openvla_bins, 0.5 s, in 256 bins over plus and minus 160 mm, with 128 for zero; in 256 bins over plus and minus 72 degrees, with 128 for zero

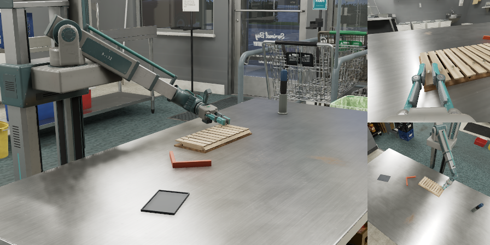R 174 -6 2178, 62 35 -70, -78 17 -60, 14. Base. Camera 578, -1 -97 -25

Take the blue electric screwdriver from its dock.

149 65 133 139 127 134 38 128 128 128
